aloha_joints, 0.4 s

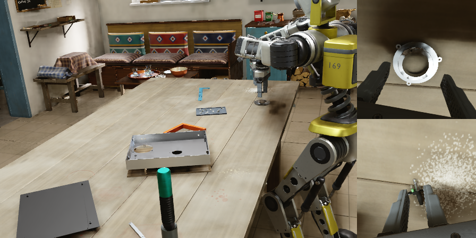R joints 95 25 -125 50 -64 68 -32, 588 -264 62, 0 0 -100, 77 -63 0, 22. L joints 87 -19 -108 51 -81 75 -90, 444 -145 59, 0 0 -100, -36 93 0, 74. Torso joints 365. Base. Camera -784 1353 647, 74 -57 -34, -63 -77 -7
[1.524, -0.331, -1.891, 0.885, -1.413, 1.307, -1.571, 0.67, 1.652, 0.439, -2.185, 0.878, -1.117, 1.191, -0.557, 0.20, 0.365, 0.000, 0.000, 0.000]

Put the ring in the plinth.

[1.449, -0.366, -1.924, 0.790, -1.437, 1.270, -1.618, 0.67, 1.652, 0.439, -2.185, 0.878, -1.117, 1.191, -0.556, 0.20, 0.365, 0.000, 0.000, 0.000]
